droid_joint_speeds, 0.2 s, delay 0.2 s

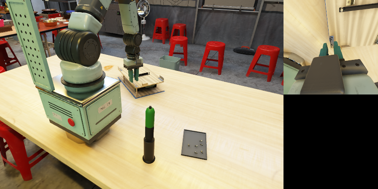R joints -4 38 -2 132 7 10 -67, 348 -14 107, 0 0 -100, 89 -45 0, 22. Camera -430 -567 579, 72 46 -51, 54 -84 -1

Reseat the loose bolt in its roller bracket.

[0.01, 0.05, 0.01, 0.00, 0.03, -0.06, 0.03, 0.77]
